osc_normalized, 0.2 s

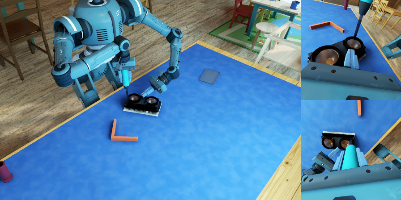R 356 -115 202, 3 4 -100, -69 -73 -5, 33. L 394 -21 68, -25 -88 -39, -96 28 -1, 0. Base. Camera 1230 -883 1056, -51 56 -65, 73 68 2

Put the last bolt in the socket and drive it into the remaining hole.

[-0.002, -0.009, 0.000, 0.017, -0.003, 0.000, 1.00, 0.000, 0.000, 0.000, 0.000, 0.000, 0.000, 1.00, 0.000, 0.000, 0.000]
